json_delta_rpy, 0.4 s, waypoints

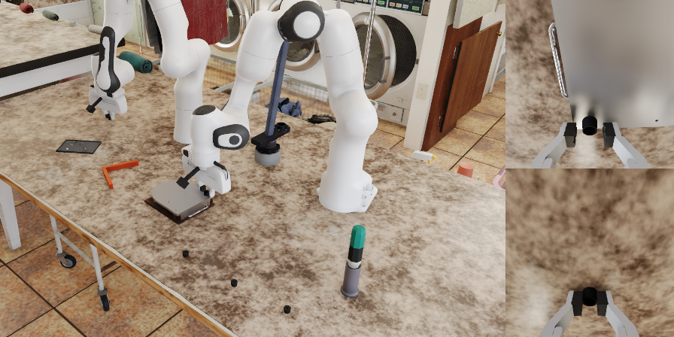R 181 -744 17, 0 0 -100, 12 -99 0, 16. L 367 39 55, 0 0 -100, -11 -99 0, 30. Camera 1308 1005 924, -67 -55 -51, -64 77 2

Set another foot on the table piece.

{"right": {"position": {"x": 16.3, "y": 9.9, "z": 24.5}, "grip": 0.00}, "left": {"position": {"x": 13.2, "y": 10.2, "z": 18.6}, "rotation": {"roll": 0.1, "pitch": 0.2, "yaw": 0.5}}}
